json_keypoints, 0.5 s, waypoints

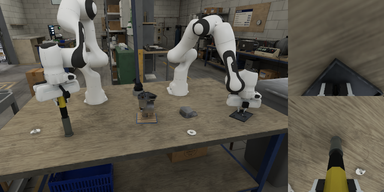R 480 -489 965, 0 0 -100, 55 -84 0, 30. L 489 630 777, 0 0 -100, 41 91 0, 10. Camera 1310 -239 1325, -89 20 -40, 22 98 -1
{"right": {"points": [479.8, -489.3, 1084.7, 466.1, -468.2, 964.7, 493.6, -510.1, 964.7]}, "left": {"points": [488.5, 629.8, 897.5, 495.1, 643.8, 777.5, 482.8, 616.2, 777.4]}}

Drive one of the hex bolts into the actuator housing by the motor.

{"right": {"points": [479.8, -489.2, 1083.7, 474.3, -480.9, 963.7, 485.3, -497.6, 963.7]}, "left": {"points": [488.4, 629.8, 896.5, 494.3, 642.0, 776.5, 483.6, 618.1, 776.4]}}
